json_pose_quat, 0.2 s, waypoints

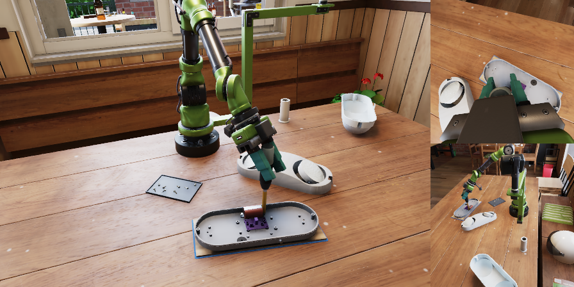R 458 80 161, 52 30 -80, 50 -86 1, 35. Camera 967 -203 556, -84 24 -49, 30 95 -5
{"arm": {"position": [0.458, 0.080, 0.161], "rotation": [0.080, -0.915, -0.248, -0.307], "gripper": 0.035}}

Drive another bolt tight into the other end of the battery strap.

{"arm": {"position": [0.457, 0.080, 0.157], "rotation": [0.079, -0.915, -0.248, -0.307], "gripper": 0.000}}
